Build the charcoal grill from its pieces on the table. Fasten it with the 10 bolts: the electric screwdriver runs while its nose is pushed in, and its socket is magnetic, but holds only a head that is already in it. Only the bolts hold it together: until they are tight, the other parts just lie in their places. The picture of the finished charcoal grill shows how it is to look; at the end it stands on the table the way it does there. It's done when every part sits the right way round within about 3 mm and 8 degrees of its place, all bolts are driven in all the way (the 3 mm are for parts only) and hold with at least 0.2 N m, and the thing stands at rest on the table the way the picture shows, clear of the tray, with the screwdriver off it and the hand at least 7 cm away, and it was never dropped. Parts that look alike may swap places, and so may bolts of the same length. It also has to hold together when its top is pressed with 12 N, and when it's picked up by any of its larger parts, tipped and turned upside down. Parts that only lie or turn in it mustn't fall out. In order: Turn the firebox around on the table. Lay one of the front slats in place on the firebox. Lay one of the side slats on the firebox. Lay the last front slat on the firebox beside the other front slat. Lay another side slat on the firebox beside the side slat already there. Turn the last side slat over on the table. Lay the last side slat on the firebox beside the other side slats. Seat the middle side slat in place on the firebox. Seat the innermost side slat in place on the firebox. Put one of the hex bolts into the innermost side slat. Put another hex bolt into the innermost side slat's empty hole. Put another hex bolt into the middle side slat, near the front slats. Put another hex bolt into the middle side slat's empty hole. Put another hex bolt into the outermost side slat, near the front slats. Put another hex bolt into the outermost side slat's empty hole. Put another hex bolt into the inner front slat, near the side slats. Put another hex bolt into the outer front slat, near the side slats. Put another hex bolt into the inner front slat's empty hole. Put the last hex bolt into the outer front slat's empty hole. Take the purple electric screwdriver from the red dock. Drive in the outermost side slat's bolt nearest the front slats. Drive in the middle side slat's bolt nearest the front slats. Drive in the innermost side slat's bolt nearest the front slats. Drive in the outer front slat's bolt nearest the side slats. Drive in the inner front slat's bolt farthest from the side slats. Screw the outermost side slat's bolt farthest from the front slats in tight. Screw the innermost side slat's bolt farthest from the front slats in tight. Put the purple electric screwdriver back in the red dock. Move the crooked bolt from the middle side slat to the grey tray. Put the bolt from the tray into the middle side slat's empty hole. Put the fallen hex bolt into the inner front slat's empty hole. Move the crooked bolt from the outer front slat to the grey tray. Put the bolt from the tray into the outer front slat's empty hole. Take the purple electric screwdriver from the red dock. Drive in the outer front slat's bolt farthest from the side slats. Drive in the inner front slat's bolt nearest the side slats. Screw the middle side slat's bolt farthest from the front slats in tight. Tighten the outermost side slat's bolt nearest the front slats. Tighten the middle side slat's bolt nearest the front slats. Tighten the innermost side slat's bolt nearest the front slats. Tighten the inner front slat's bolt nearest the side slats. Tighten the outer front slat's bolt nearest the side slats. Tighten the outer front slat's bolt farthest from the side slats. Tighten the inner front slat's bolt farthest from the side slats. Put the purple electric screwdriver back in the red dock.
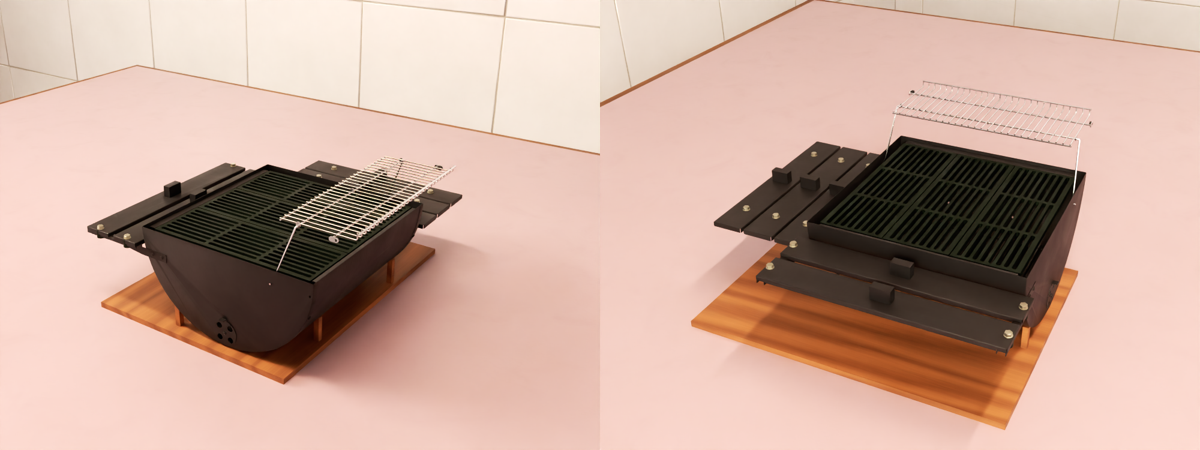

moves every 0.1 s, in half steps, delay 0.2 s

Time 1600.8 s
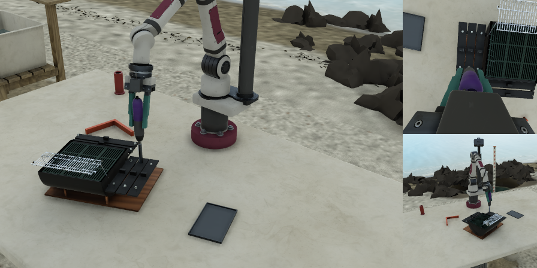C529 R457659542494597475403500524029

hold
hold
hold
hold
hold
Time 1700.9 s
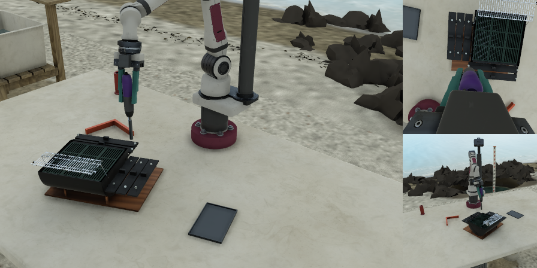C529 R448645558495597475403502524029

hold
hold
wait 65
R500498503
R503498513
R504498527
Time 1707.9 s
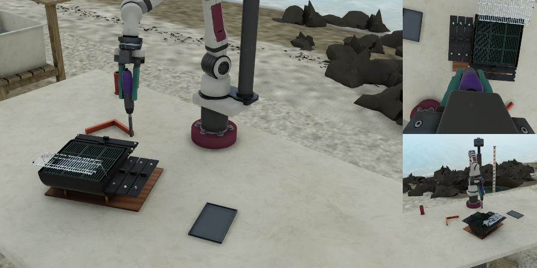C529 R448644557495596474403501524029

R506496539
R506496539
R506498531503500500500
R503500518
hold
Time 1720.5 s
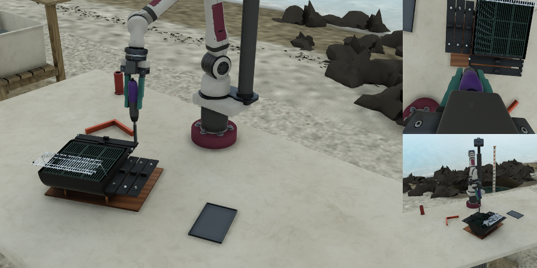C529 R451655565493596475403499524029

R502502504
R503502503
hold
R503502503
hold
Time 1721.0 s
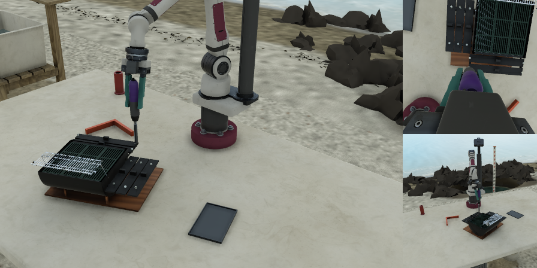C529 R451655566493596475403499524029

hold
hold
R500502500
hold
hold
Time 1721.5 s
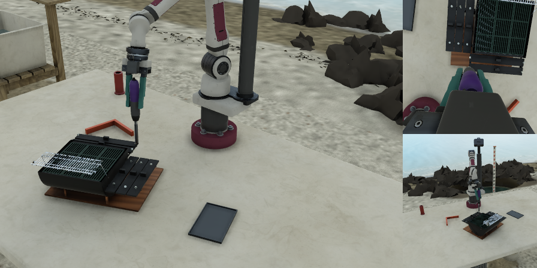C529 R451655566493596475403499524029

R500500500
R500498500
R500496500
R500492500
hold
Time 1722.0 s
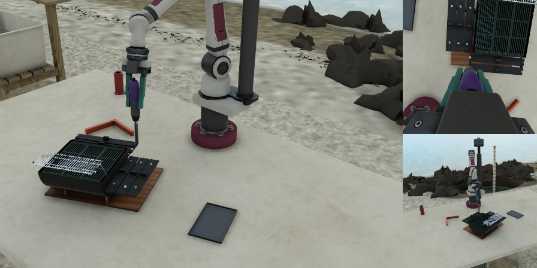C529 R451655566493597475403500524029

hold
hold
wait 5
R500488500
R500476500
R499462502
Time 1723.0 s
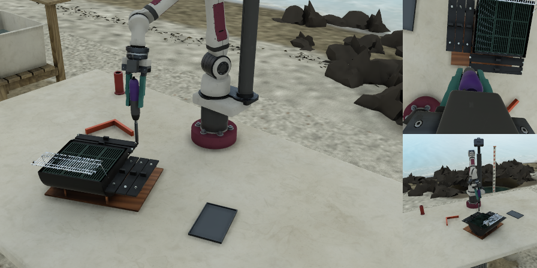C529 R451653566493597475403500524029

R497452500
R493458496
R488476495500500497500
R491490498
R496496499
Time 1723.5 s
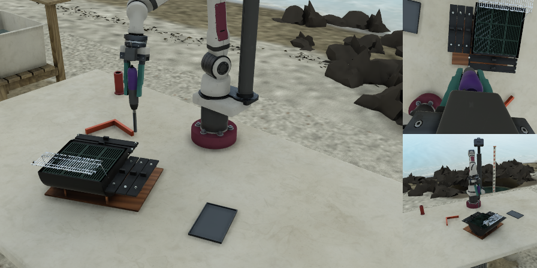C529 R450644566494597475403501524029

hold
hold
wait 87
R500502500
R500506500498500499500
R500508503
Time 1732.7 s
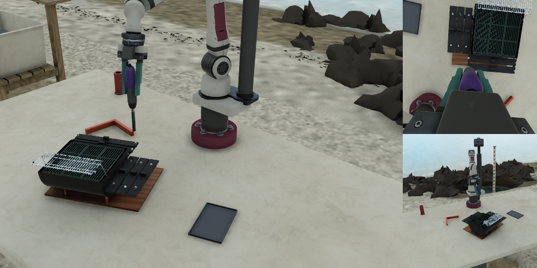C529 R449644566495597475403501524029

R502510504
R502518504
R502526504
R500528503
R500526503
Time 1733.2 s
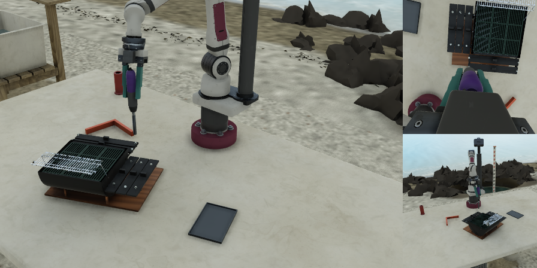C529 R450649566495596474403502524029

R500522500
R500514500
R500508500
hold
R500500500
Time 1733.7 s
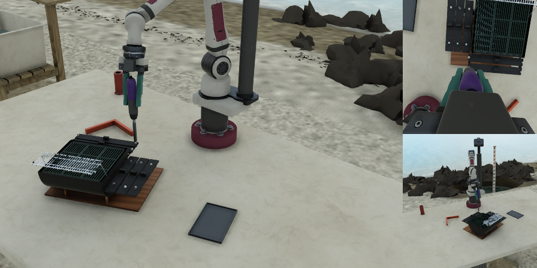C529 R450654567495597474403502524029

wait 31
R500498500500500503500
R500498500501500506500
R503498500
R506498499
hold
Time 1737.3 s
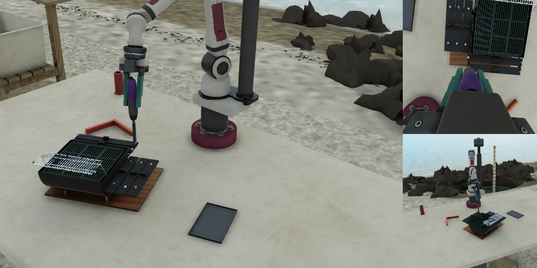C529 R450654566493596475403499524029

R503500500
hold
hold
hold
hold
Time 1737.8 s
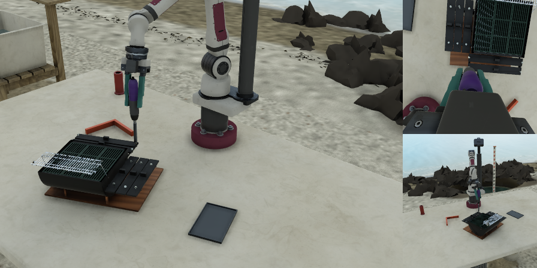C529 R450654566493596474403499524029

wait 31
R500500500
R500502500
R500506500
R500508500
R500506500
R500506500
hold
hold
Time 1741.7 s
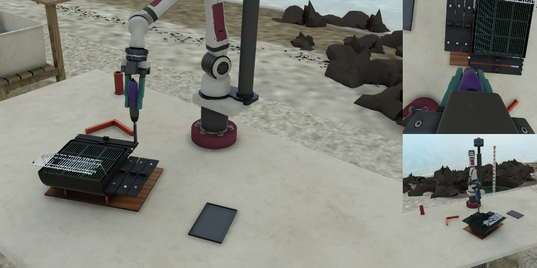C529 R450656566493596475403499524029

hold
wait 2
R500502500
R500500500
R500498500
hold
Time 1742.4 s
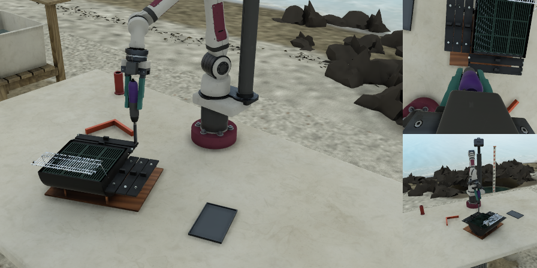C529 R450656566493596475403499524029

hold
hold
hold
hold
hold
hold
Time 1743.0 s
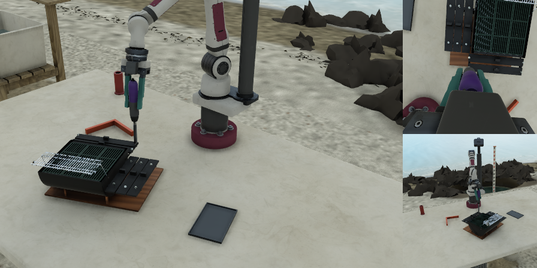C529 R450655566493596475403499524029

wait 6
R500502500
R500504500
R500508500
R500510500
hold
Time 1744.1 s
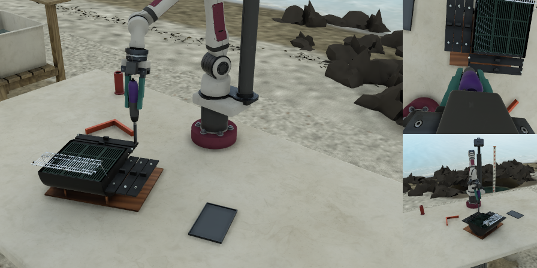C529 R450656566493596475403499524029

R500506500
R500506500
hold
hold
hold
